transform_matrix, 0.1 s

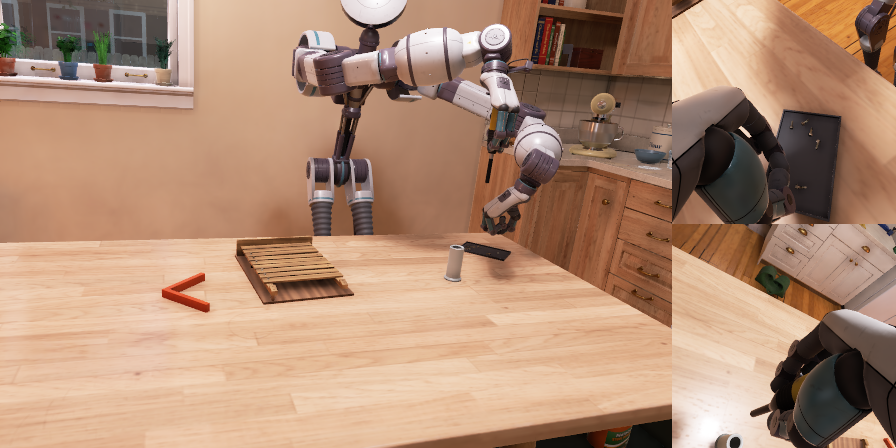R 883 78 381, -14 -3 -99, 96 -25 -13, 19, tips 22 39 153, 34 78 154, 9 80 154. L 697 280 70, -17 34 -93, 23 93 30, 0, tips 24 -51 132, 28 -64 135, 9 -55 80. Base. Camera 2050 -702 539, -91 30 -29, 29 96 8
right matrix: 0.247 0.959 -0.140 0.883 0.967 -0.254 -0.031 0.078 -0.065 -0.128 -0.990 0.381; gripper: 0.019; thumb: 0.022 0.039 0.153; index: 0.034 0.078 0.154; middle: 0.009 0.080 0.154
left matrix: -0.960 0.226 -0.165 0.697 0.161 0.928 0.336 0.280 0.229 0.296 -0.927 0.070; gripper: 0.000; thumb: 0.024 -0.051 0.132; index: 0.028 -0.064 0.135; middle: 0.009 -0.055 0.080
base: 0.000 0.000 0.000

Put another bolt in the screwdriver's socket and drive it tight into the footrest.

right matrix: 0.247 0.959 -0.140 0.882 0.967 -0.254 -0.031 0.079 -0.065 -0.128 -0.990 0.383; gripper: 0.005; thumb: 0.022 0.062 0.145; index: 0.032 0.069 0.151; middle: 0.008 0.066 0.148
left matrix: -0.917 0.365 -0.159 0.698 0.313 0.908 0.278 0.280 0.246 0.205 -0.947 0.061; thumb: 0.024 -0.054 0.131; index: 0.028 -0.061 0.133; middle: 0.009 -0.055 0.079
